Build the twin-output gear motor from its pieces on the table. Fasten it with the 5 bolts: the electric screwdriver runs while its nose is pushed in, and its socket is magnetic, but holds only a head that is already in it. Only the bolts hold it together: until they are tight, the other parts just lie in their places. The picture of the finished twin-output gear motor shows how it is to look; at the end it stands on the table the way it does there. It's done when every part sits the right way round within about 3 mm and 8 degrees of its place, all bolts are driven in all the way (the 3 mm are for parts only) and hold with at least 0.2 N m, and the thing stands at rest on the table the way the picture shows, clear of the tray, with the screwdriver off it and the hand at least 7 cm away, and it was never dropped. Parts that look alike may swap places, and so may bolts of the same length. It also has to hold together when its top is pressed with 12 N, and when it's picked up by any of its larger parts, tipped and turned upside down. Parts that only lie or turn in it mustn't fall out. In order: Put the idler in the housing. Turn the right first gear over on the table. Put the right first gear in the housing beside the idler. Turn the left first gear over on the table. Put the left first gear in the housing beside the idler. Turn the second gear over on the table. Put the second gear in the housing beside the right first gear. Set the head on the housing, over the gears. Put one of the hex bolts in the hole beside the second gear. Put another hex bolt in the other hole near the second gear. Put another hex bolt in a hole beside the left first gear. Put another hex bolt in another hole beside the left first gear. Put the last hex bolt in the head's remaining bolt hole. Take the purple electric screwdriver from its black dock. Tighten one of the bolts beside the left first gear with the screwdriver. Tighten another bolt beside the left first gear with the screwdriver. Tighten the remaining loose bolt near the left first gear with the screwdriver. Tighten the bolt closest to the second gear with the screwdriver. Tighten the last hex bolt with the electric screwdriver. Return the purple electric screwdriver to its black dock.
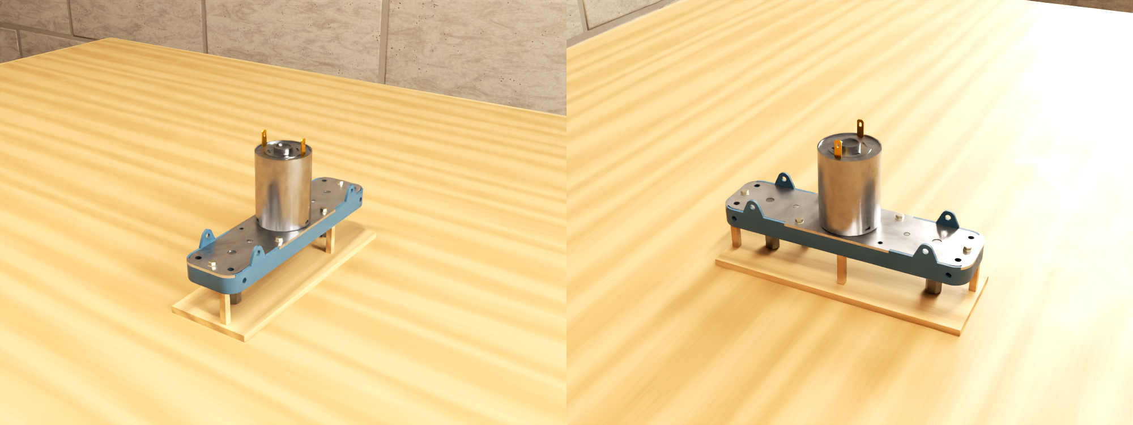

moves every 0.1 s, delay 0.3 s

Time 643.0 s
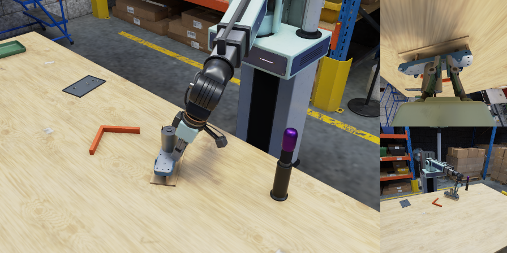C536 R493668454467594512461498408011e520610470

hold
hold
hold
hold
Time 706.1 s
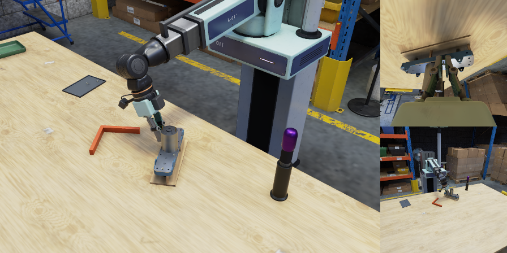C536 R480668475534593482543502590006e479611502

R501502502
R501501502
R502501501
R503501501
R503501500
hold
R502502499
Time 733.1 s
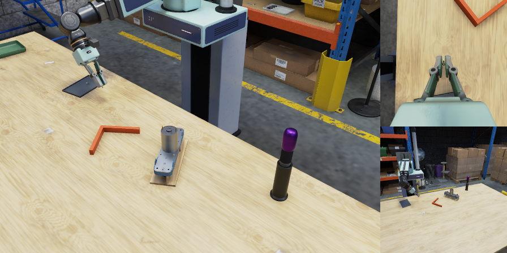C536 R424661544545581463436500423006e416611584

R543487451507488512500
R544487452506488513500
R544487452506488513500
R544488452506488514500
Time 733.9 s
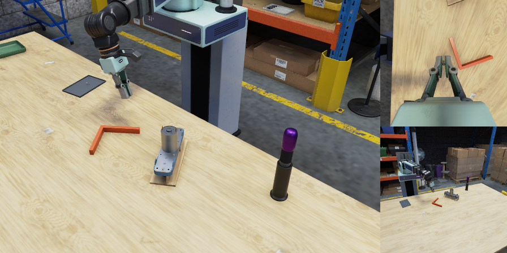C536 R452652510524596489460499409006e446597542

R547488456504487516500
R550490459503486517500
R552491461503485518500
R553492464502484519500
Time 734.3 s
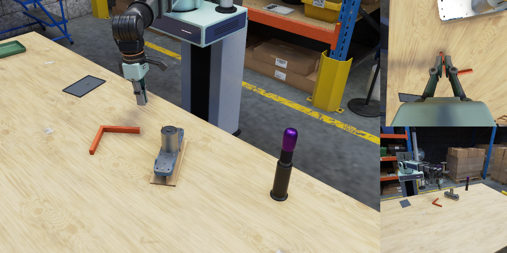C536 R467648494508600497474499404006e464592522

R554493467501483521500
R549500472500484520500
R541510477500486517500
R527520484499490512500
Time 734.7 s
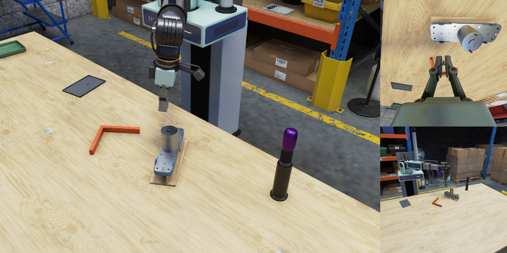C536 R484645481486599500491499400006e488589507

R514528489499494507500
R504526494
R498520497500499501500
R497512499
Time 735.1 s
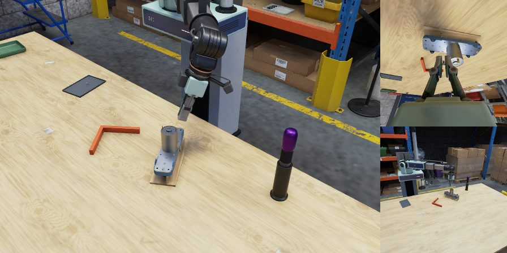C536 R497649473467594497507499400006e511593500

hold
hold
hold
hold
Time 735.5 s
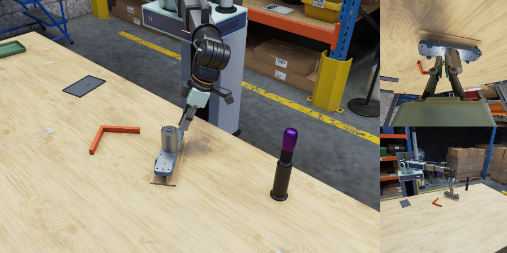C536 R497655472466594496508499400006e512600499

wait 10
R500502500
R499508501501500501500
R498515501
R497523501501499501500
R497525501
R498522501
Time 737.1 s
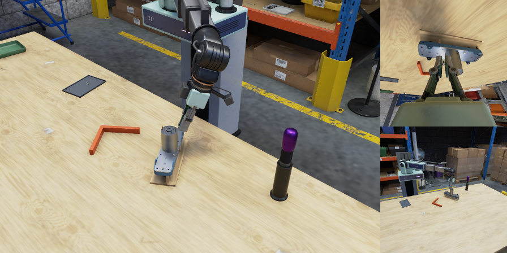C536 R497656472466594496508499400006e512601499

R499515500
hold
R500503500
hold
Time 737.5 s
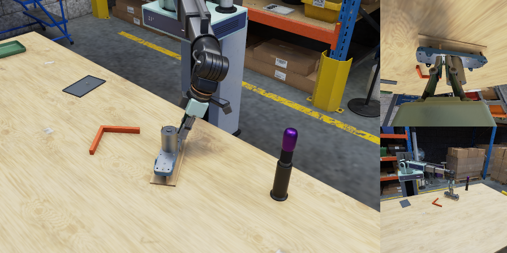C536 R496664472465594497509500400006e512608499

hold
hold
hold
hold
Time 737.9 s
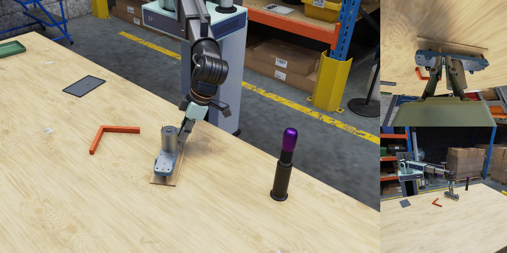C536 R496666472465594497509500400006e512610499

R500501500500500499500
R500502500499500499500
R500503500
R500503500
R500504500
hold
R500500500
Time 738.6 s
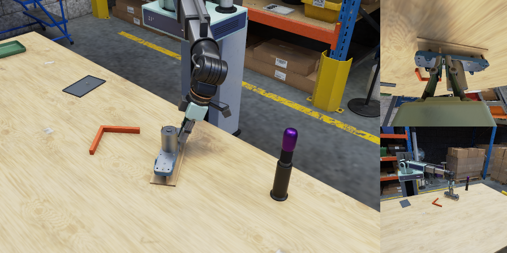C536 R496667472466594496509499400006e511610499

hold
hold
hold
hold
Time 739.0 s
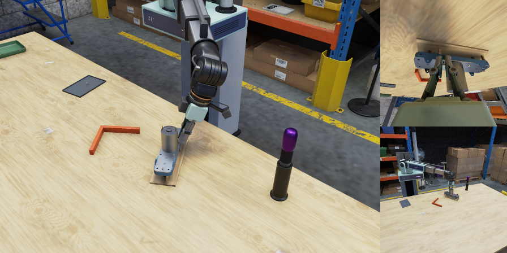C536 R496667472466594496509499400006e511610499

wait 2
R500501500
hold
R500502500
R500502500
R500502500
R500502500
R500502500
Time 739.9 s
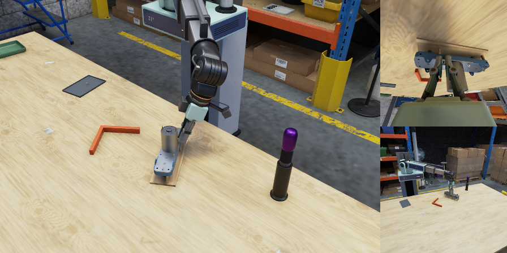C536 R496667472466594496509499400006e512611500

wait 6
R500502499
hold
R499502500
R498501500
R499502500
R499502501
hold
R500501502
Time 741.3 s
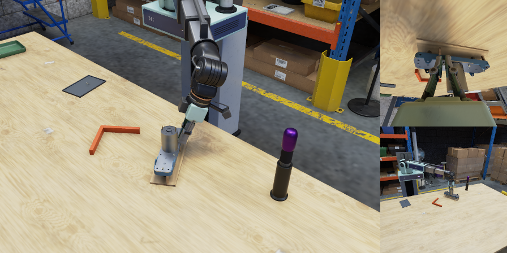C536 R496668472466594496509499400006e512611499

hold
R501502501
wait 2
R501501500
R502501500
R501502499
R501502498
R500501498
hold
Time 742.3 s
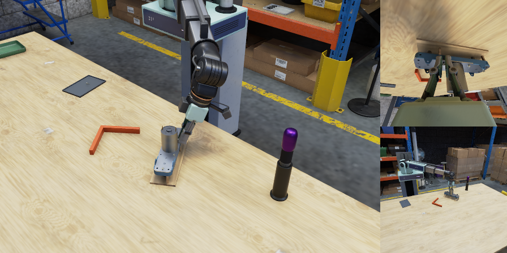C536 R496668472465594496509499400006e512611500

R499502498
R498502498
hold
R497501498
R497502499
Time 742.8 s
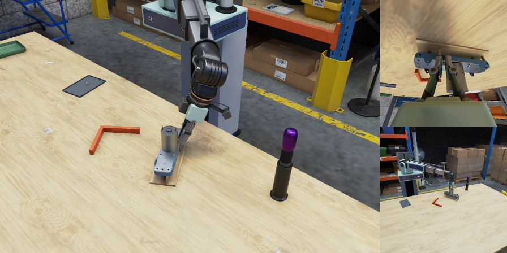C536 R496668472466594496509499400006e512611499

R496502500
hold
R497502501
R498502501500501501500
R499502501
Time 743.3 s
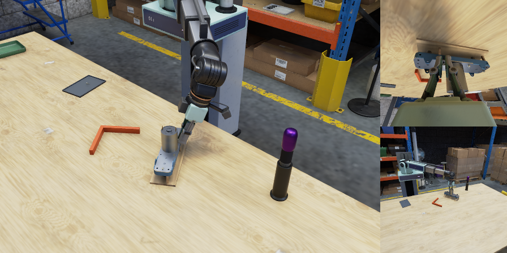C536 R496668472466594496509499400006e511611499

R500502501
R501502501500501500500
R502501500
R502502500
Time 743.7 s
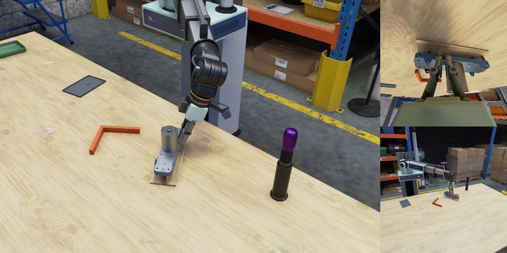C536 R496668472466594496509499400006e511611499

hold
hold
R502501500
R505502501
R506502501
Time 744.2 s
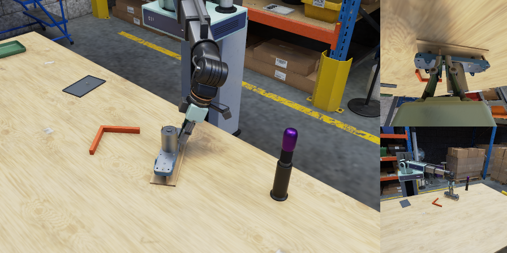C536 R496668472465594496508499400006e512611499

R507501500500499499500
R505501500
R503502499500499499500
R502502499500500500500
R501501499
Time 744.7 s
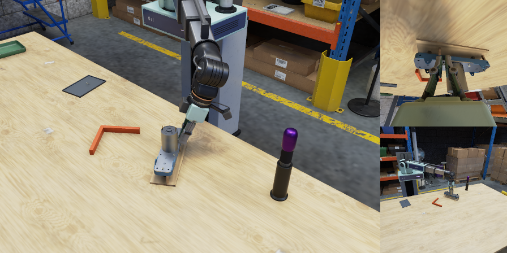C536 R496668472464593496508499400006e513611499

R499500499500500500500
R498498499
R498498499500500500500
R498500499
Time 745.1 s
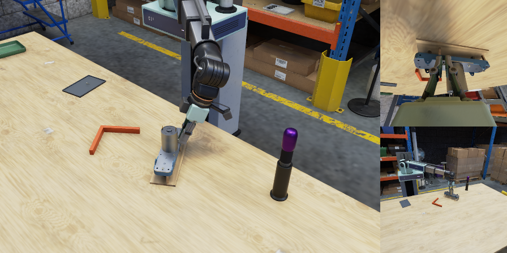C536 R496668472464593496508499400006e513612499

R498501499500501501500
R498502499
R498503500
R498502500500501500500
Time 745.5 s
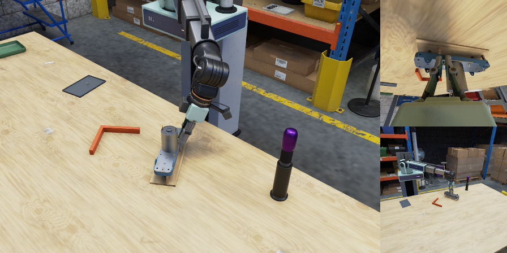C536 R496668472464593496508499400006e512611499

R499502500
R499502500
hold
R500502500
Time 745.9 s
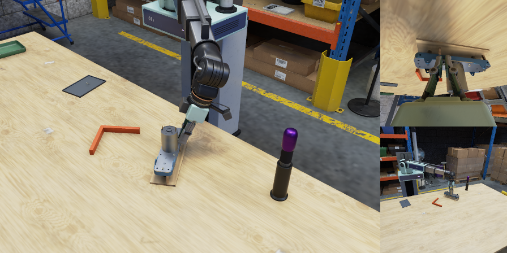C536 R496668472464593497507499400006e512611499

hold
R499502501
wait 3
R500502500
hold
R499502501
R499501500
hold
R499502500
R499502501
hold
R499502502
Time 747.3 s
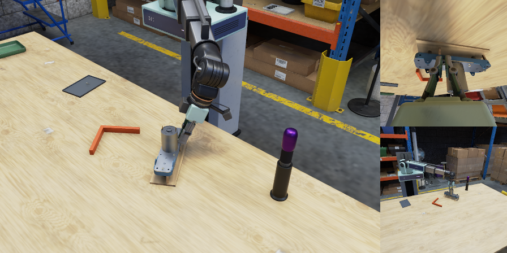C536 R496668472464593497507499400006e512611499

R500502502
R500502501
R501501501
R501502500
hold
R500502499
hold
R500501498
R499501498500500499500
R498502498
R497502499
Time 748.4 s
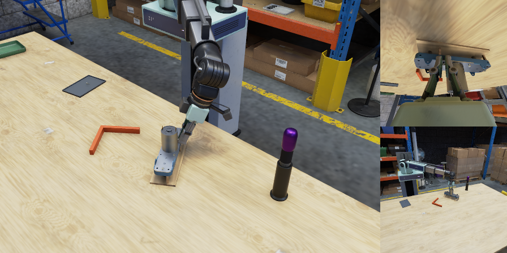C536 R496668472464593497506500400006e513612498

hold
hold
R497501500
R496502500
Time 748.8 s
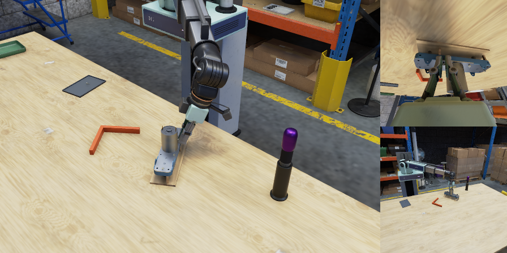C536 R496668472465594498506500400006e512611498

R496502501
R500500500500500500500
hold
hold
hold
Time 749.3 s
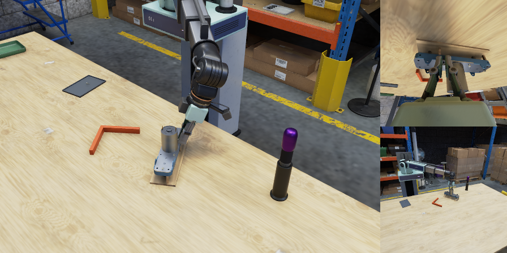C536 R496668472465594497506499400006e512611498

hold
hold
R499501500500500500515
R499501500500500500505
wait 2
R500501500
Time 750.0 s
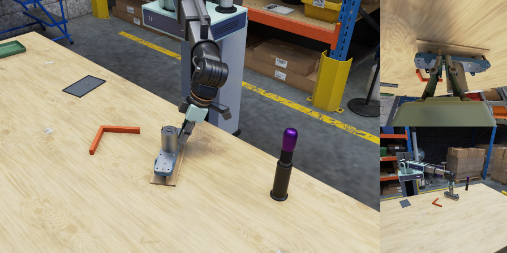C536 R496668472465594497506500400006e512611498

hold
hold
hold
hold
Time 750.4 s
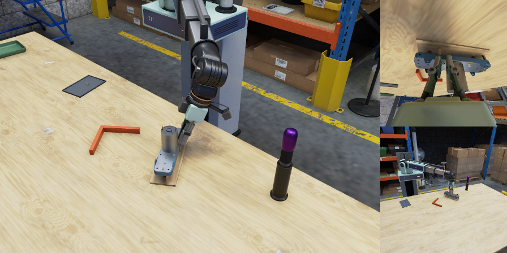C536 R496668472465594497506499400011e512611498

hold
hold
hold
hold
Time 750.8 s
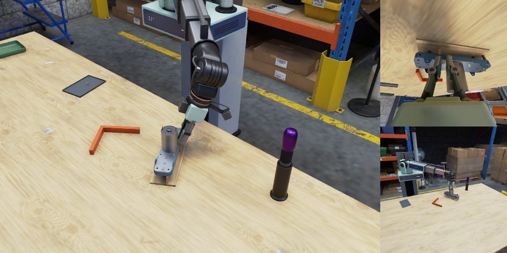C536 R496668472465594497506500400011e512611498

hold
hold
hold
hold
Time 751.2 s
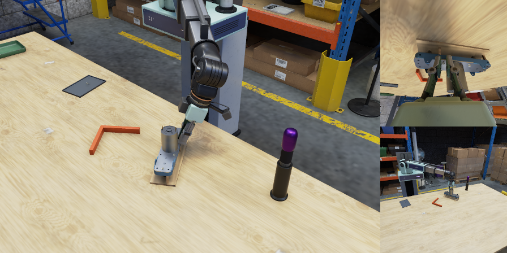C536 R496668472465594497506500400011e512611498

hold
hold
hold
hold
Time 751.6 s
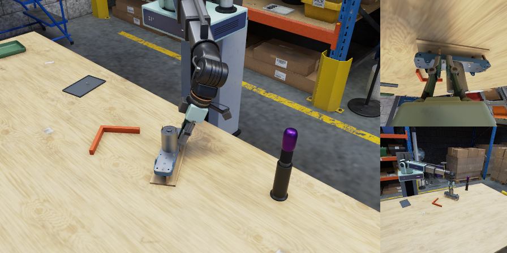C536 R496668472465594497506500400011e512611498

hold
hold
hold
hold
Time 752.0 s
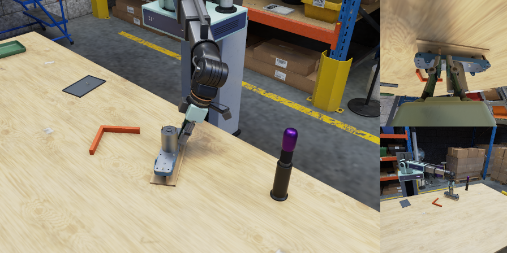C536 R496668472465594497506500400011e512611498

hold
hold
hold
hold
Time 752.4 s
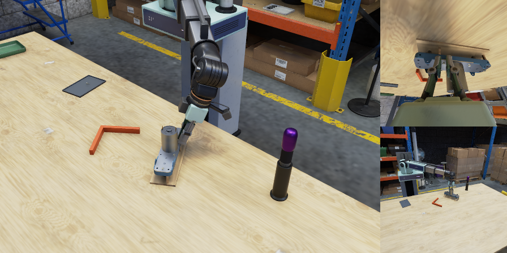C536 R496668472465594497506500400011e512611498

hold
hold
hold
hold
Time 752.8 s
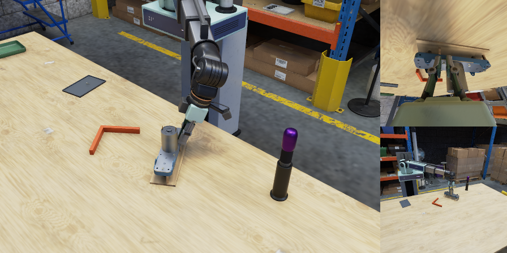C536 R496668472465594497506500400011e512611498

hold
hold
hold
hold
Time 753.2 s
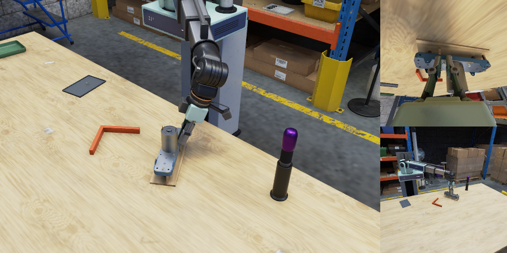C536 R496668472465594497506500400011e512611498

hold
hold
hold
hold
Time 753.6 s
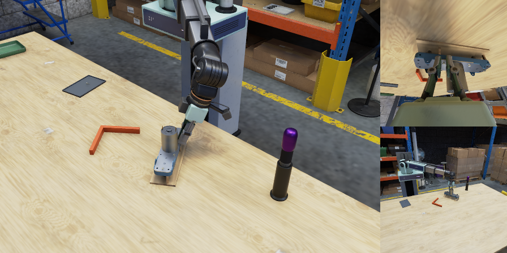C536 R496668472465594497506500400011e512611498

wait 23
R500498500
R501493500
R503484501
R504475501
R502465504500500499500
R497459508500501498505
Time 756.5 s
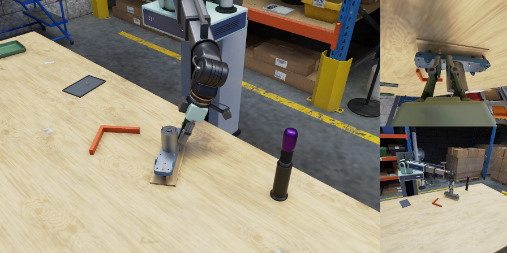C536 R496667472465594497506500400011e512610498

R488458517500502495500
R478462526501503492503
R468468536501505489500
R462474544501505486504
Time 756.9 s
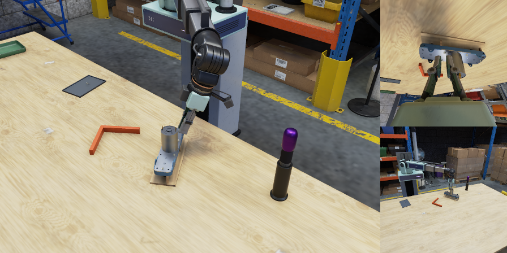C536 R496655474467594497506499400011e510598501

R458477547500506485500
R455480548500506485500
R455483547500506485500
R454488547500506484503
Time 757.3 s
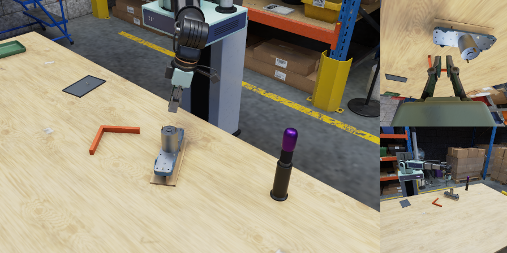C536 R488645484477597499501500400015e499590510

R453494548499507484500
R452501549499507484500
R454506550499507485500
R455510551498506485503
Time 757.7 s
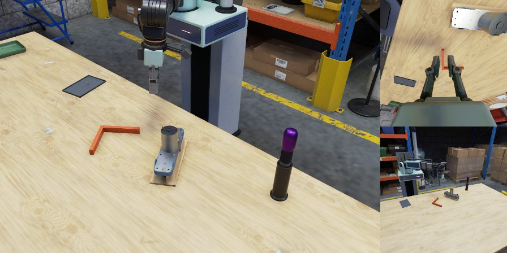C536 R472639501496600500494500400018e477583526

R456511551498506485500
R455510550498506484500
R455510550498506484500
R455510550497506485500
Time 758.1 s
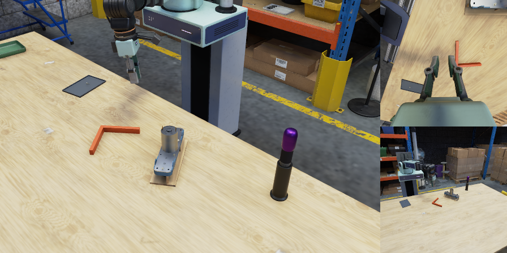C536 R456640518514599497486499401021e456585543

R456512551497506485500
R456513550497506485506
R457516549497506485500
R457520547497506486500
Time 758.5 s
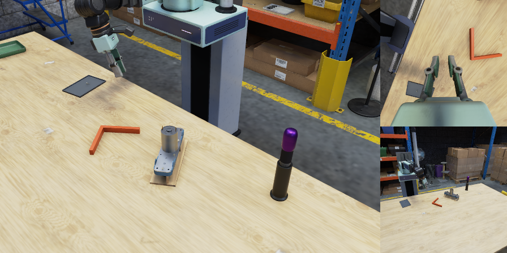C536 R439644537534594492478499402021e432592564

R458526546497506487496
R459530544496506487500
R460533543496505487500
R461535543496505488500
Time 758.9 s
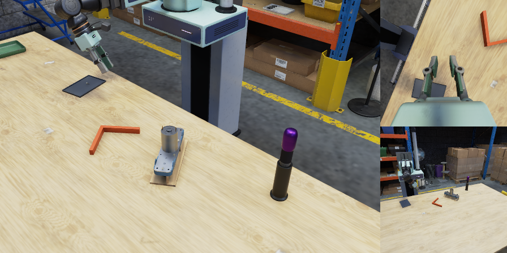C536 R424650554550585485471499404027e413601580

R462536542496505488500
R464536540497505489500
R468534534497504490500
R474532527498503492500
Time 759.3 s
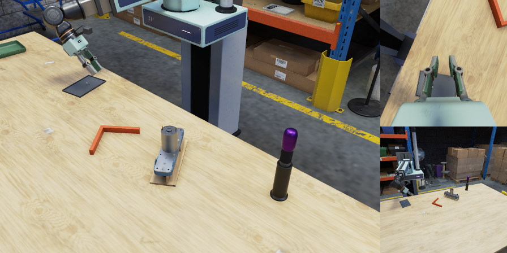C536 R412659567560577477466499406024e400611592

R483526518498502495500
R491519510
R496510504500500499500
hold
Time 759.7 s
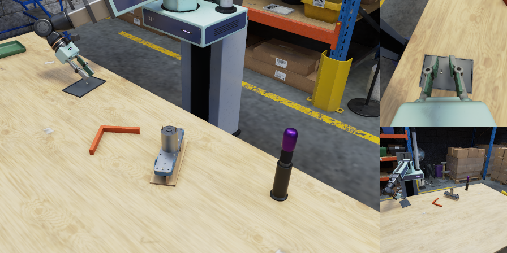C536 R401671579567568470460499408024e385625604

hold
R500501500
hold
hold
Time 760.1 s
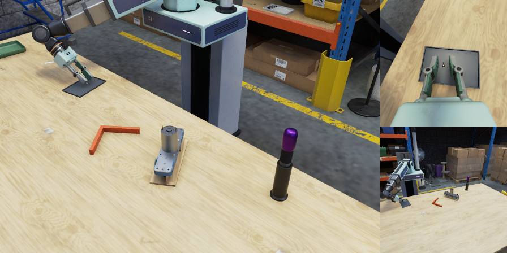C536 R399676582569566469460500409024e382631607

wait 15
R500500500500500500495
hold
R500502501500501500490
R499504501
R499505501
